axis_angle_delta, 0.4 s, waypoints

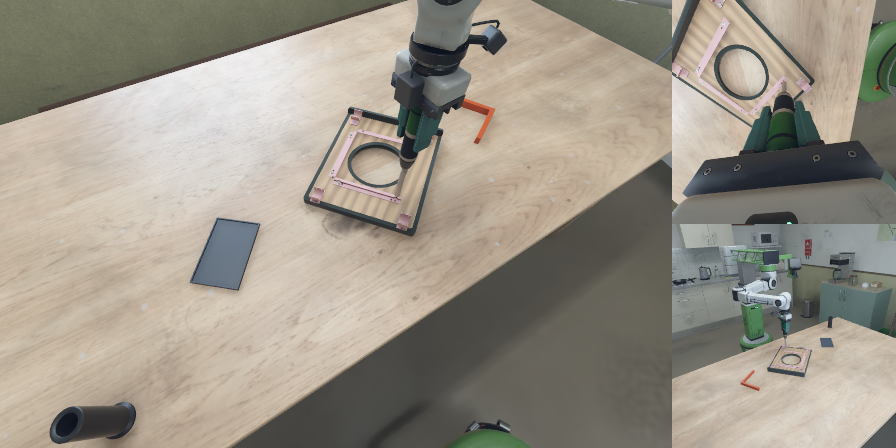R 755 -144 207, -1 -2 -100, -100 -3 1, 31. Base. Head -31 59. Camera 500 160 552, 44 -27 -86, -52 -85 0

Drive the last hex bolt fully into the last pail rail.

position: 0.1 -0.1 -1.0; gripper: 0.0
base: 0.0 0.0 0.0
